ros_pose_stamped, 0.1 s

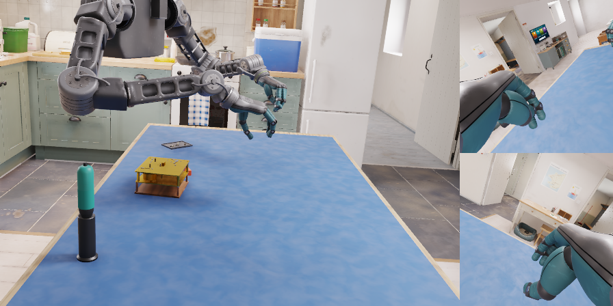R 536 -184 232, 24 26 -94, 90 30 31, 40, tips 15 19 124, 21 75 126, 4 74 125, -12 75 122. L 513 154 246, 24 -29 -93, -89 32 -33, 0, tips 16 -67 113, 23 -47 122, 5 -40 117, -10 -43 56. Base. Camera 850 -1534 567, -27 92 -28, 95 30 6
right_pose: {position: {x: 0.5363, y: -0.1839, z: 0.2315}, orientation: {x: 0.566, y: 0.805, z: 0.177, w: 0.021}}
right_gripper: {position: 0.0401}
right_thumb: {thumb_x: 0.0151, thumb_y: 0.0193, thumb_z: 0.1243}
right_index: {index_x: 0.0211, index_y: 0.0746, index_z: 0.1258}
right_middle: {middle_x: 0.0037, middle_y: 0.0742, middle_z: 0.1250}
right_ring: {ring_x: -0.0123, ring_y: 0.0751, ring_z: 0.1221}
left_pose: {position: {x: 0.5134, y: 0.1542, z: 0.2456}, orientation: {x: -0.550, y: 0.813, z: -0.191, w: 0.017}}
left_gripper: {position: 0.0000}
left_thumb: {thumb_x: 0.0159, thumb_y: -0.0670, thumb_z: 0.1128}
left_index: {index_x: 0.0226, index_y: -0.0468, index_z: 0.1218}
left_middle: {middle_x: 0.0050, middle_y: -0.0400, middle_z: 0.1173}
left_ring: {ring_x: -0.0099, ring_y: -0.0427, ring_z: 0.0556}
base: {forward: 0.0000, left: 0.0000, turn_left: 0.000}

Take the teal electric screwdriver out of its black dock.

right_pose: {position: {x: 0.5468, y: -0.1966, z: 0.2503}, orientation: {x: 0.612, y: 0.766, z: 0.194, w: 0.037}}
right_gripper: {position: 0.0396}
right_thumb: {thumb_x: 0.0152, thumb_y: 0.0192, thumb_z: 0.1243}
right_index: {index_x: 0.0209, index_y: 0.0738, index_z: 0.1253}
right_ring: {ring_x: -0.0123, ring_y: 0.0749, ring_z: 0.1221}
left_pose: {position: {x: 0.5391, y: 0.1842, z: 0.2558}, orientation: {x: -0.603, y: 0.771, z: -0.202, w: 0.035}}
left_thumb: {thumb_x: 0.0189, thumb_y: -0.0751, thumb_z: 0.1067}
left_index: {index_x: 0.0196, index_y: -0.0369, index_z: 0.1168}
left_middle: {middle_x: 0.0048, middle_y: -0.0380, middle_z: 0.1164}
left_ring: {ring_x: -0.0099, ring_y: -0.0425, ring_z: 0.0559}
base: {forward: 0.0000, left: -0.0001, turn_left: 0.000}
